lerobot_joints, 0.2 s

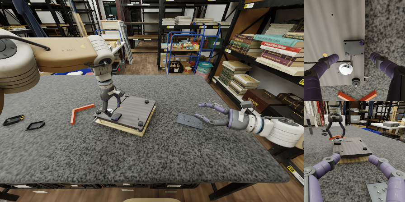R joints 41 81 -55 125 -1 17 161, 421 -203 960, 50 86 -10, 86 -51 0, 52, tips 0 -35 146, 0 34 146. L joints 118 4 -127 56 -75 39 121, 510 197 881, 0 1 -100, -95 32 0, 59, tips 0 38 146, 0 -38 147. Torso joints 376. Base. Head 0 39. Camera 121 -2 1255, 78 0 -63, 0 -100 0
{"right_j1.pos": 40.7, "right_j2.pos": 80.7, "right_j3.pos": -55.0, "right_j4.pos": 125.0, "right_j5.pos": -1.0, "right_j6.pos": 16.7, "right_j7.pos": 161.0, "right_grip.pos": 41, "right_thumb_x.pos": 0.0, "right_thumb_y.pos": -34.7, "right_thumb_z.pos": 145.8, "right_index_x.pos": 0.0, "right_index_y.pos": 33.9, "right_index_z.pos": 146.4, "left_j1.pos": 118.4, "left_j2.pos": 4.1, "left_j3.pos": -126.5, "left_j4.pos": 56.3, "left_j5.pos": -75.4, "left_j6.pos": 38.9, "left_j7.pos": 120.5, "left_grip.pos": 47, "left_thumb_x.pos": 0.0, "left_thumb_y.pos": 38.2, "left_thumb_z.pos": 145.9, "left_index_x.pos": 0.0, "left_index_y.pos": -37.6, "left_index_z.pos": 146.6, "t1.pos": 375.6, "forward.pos": 0.0, "left.pos": 0.0, "turn_left.pos": 0.0, "pan.pos": -0.1, "tilt.pos": 38.8}

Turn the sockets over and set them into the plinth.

{"right_j1.pos": 40.9, "right_j2.pos": 80.5, "right_j3.pos": -55.0, "right_j4.pos": 125.2, "right_j5.pos": -1.3, "right_j6.pos": 16.3, "right_j7.pos": 161.0, "right_grip.pos": 41, "right_thumb_x.pos": 0.0, "right_thumb_y.pos": -34.6, "right_thumb_z.pos": 145.9, "right_index_x.pos": 0.0, "right_index_y.pos": 34.1, "right_index_z.pos": 146.4, "left_j1.pos": 118.4, "left_j2.pos": 4.4, "left_j3.pos": -126.5, "left_j4.pos": 56.5, "left_j5.pos": -75.3, "left_j6.pos": 38.8, "left_j7.pos": 120.4, "left_grip.pos": 47, "left_thumb_x.pos": 0.0, "left_thumb_y.pos": 38.9, "left_thumb_z.pos": 145.9, "left_index_x.pos": 0.0, "left_index_y.pos": -38.4, "left_index_z.pos": 146.6, "t1.pos": 375.6, "forward.pos": 0.0, "left.pos": 9.4, "turn_left.pos": 0.0, "pan.pos": -0.2, "tilt.pos": 38.8}
